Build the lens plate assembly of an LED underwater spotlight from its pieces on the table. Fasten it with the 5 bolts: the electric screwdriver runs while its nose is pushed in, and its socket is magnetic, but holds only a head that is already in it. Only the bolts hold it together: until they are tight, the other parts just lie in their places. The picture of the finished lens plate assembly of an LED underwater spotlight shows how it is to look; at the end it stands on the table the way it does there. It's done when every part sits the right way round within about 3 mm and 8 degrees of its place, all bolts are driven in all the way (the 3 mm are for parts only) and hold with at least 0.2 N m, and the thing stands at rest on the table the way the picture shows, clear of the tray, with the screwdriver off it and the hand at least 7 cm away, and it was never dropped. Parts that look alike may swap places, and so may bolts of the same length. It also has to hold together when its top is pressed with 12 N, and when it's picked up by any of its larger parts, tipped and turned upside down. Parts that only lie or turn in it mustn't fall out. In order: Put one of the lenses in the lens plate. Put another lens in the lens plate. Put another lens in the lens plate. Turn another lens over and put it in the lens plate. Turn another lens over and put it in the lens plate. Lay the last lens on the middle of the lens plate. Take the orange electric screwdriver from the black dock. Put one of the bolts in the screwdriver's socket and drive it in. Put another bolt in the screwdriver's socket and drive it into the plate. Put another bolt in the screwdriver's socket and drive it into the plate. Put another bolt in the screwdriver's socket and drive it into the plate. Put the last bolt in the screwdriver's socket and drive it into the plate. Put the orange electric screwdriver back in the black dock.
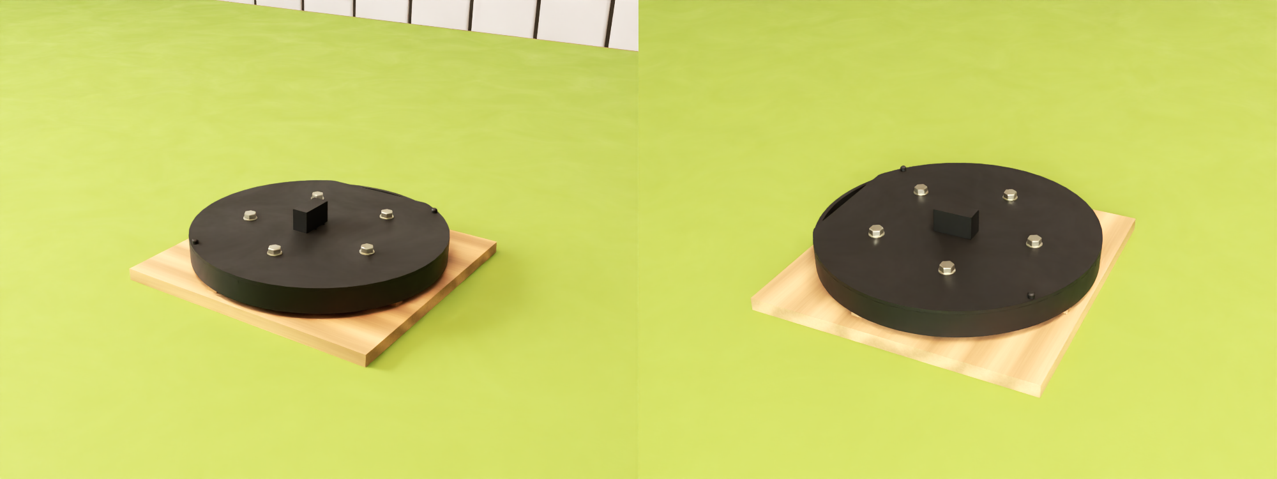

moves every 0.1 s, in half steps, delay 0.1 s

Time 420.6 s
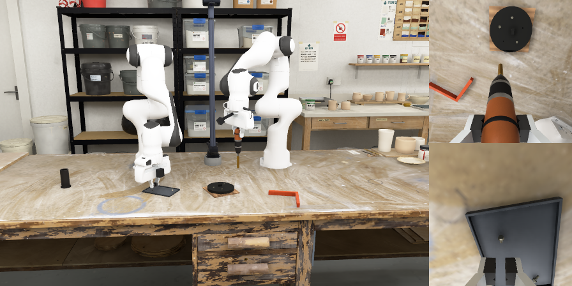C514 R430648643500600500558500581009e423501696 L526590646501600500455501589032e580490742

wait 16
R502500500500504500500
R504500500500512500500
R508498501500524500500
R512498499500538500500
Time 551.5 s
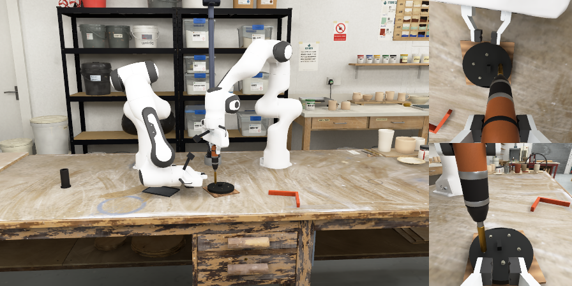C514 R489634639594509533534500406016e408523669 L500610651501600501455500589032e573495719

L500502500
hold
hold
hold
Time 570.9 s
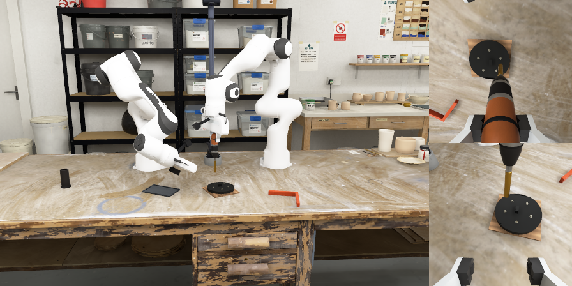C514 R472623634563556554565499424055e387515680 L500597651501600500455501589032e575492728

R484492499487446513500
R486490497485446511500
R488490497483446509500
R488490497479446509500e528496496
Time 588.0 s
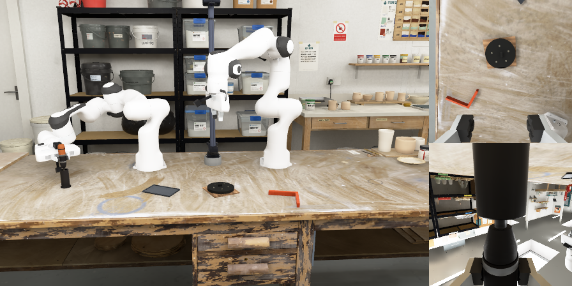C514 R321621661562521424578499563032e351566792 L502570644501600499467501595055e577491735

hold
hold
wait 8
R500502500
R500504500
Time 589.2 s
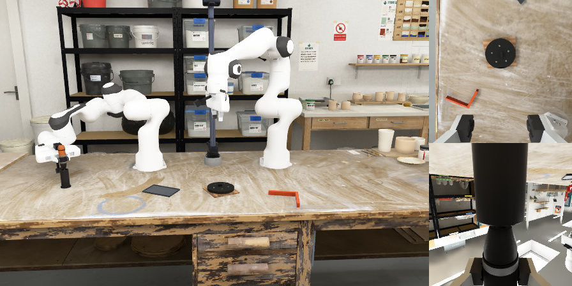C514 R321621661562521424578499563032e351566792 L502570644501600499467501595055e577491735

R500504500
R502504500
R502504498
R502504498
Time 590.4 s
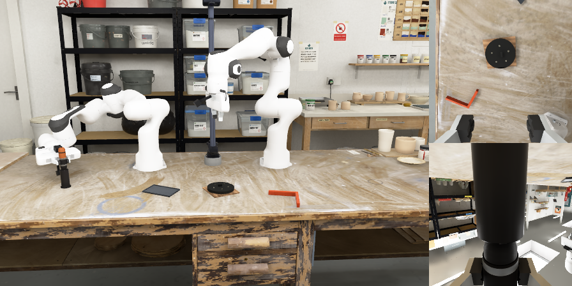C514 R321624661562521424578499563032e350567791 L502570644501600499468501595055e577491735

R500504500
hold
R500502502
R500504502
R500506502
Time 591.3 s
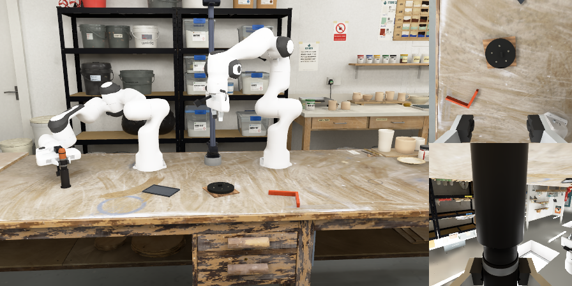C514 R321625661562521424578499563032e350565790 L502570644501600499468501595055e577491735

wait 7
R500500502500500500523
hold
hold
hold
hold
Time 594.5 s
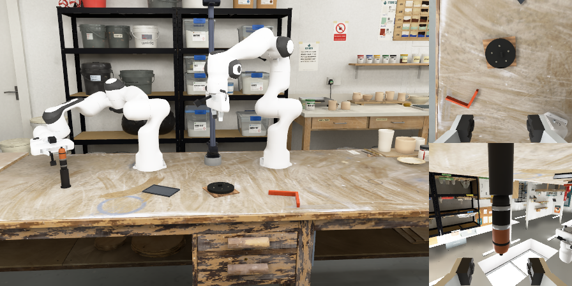C514 R307616677561521424578499563055e355559794 L502570644501600499467501595055e577491735

R500492502
hold
R500500500
hold
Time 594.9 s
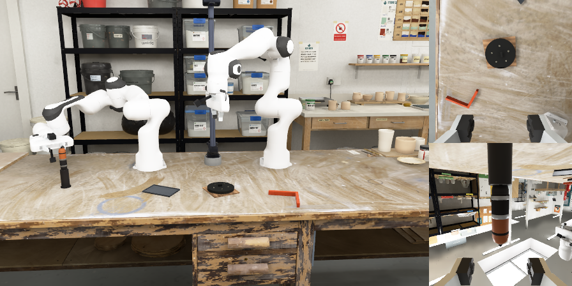C514 R307613678562521424578499563055e356558795 L502570644501600499468501595055e577491735

hold
hold
hold
hold
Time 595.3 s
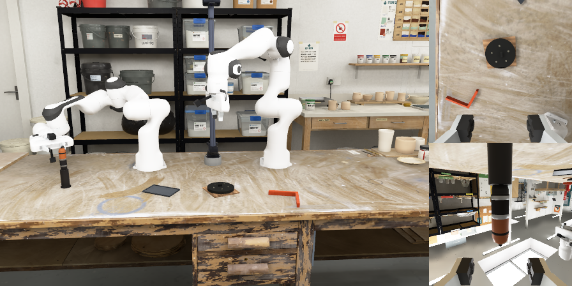C514 R307613678562521424578499563055e356558795 L502570644501600499468501595055e577491735

hold
hold
hold
hold
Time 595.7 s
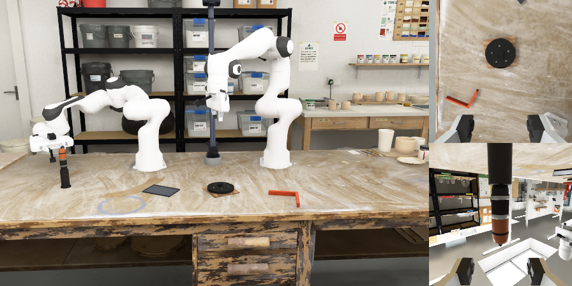C514 R307613678562521424578499563055e356558795 L502570644501600499468501595055e577491735

done
